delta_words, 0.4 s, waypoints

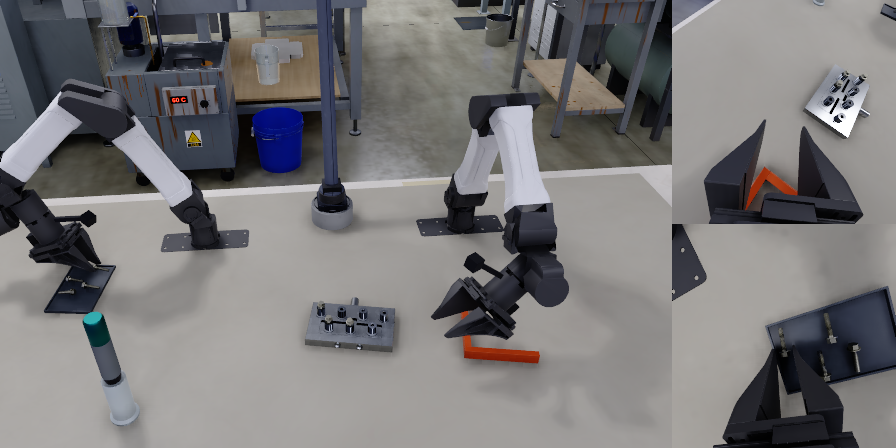R -537 827 1023, 37 93 -4, -16 2 -99, 23. L 178 757 762, -72 64 -27, -34 1 94, 45. Camera 847, -1 58 81, 100 1 0

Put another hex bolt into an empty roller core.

R right 1 away 1 tipaway 0 close 12 L tipaway 0
